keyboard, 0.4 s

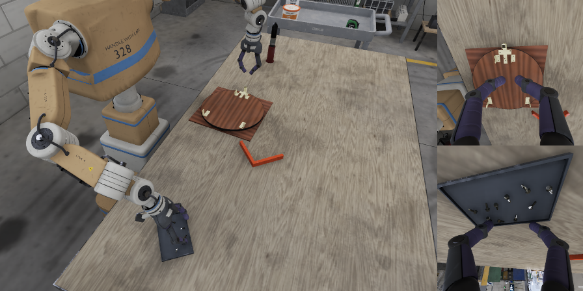R -99 803 423, 44 90 2, -3 0 100, 65, tips 0 -38 146, 0 43 147. L 137 654 1113, -4 100 2, 89 4 -45, 15, tips 0 16 146, 0 -16 146. Base. Camera 824, 1 71 70, 100 -1 0

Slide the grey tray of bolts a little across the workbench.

R> a33 s2 x14 index 0 -3 0 L> x1
